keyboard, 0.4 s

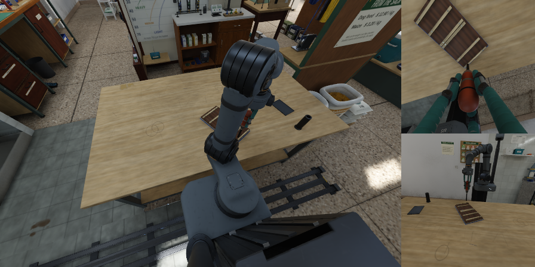R 232 541 443, 1 100 1, 76 -2 65, 33. Base. Camera 751, 0 83 56, 100 0 0

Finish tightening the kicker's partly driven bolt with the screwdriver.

> a10 f2 s9 x33
